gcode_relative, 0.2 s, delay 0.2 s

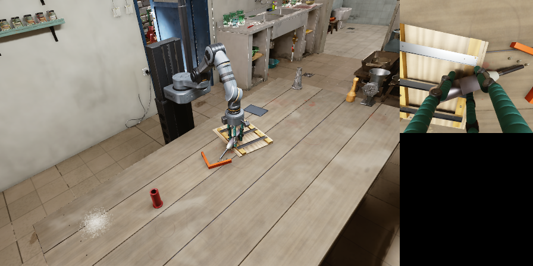R 581 -71 806, 0 3 -100, 60 -80 -3, 52. Base. Camera 1296 -894 1657, -64 51 -58, 67 73 -10

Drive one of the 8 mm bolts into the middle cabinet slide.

G91 G1 X0.6 Y0.7 Z-3.8 A0.0 B0.0 C0.0 S12.5
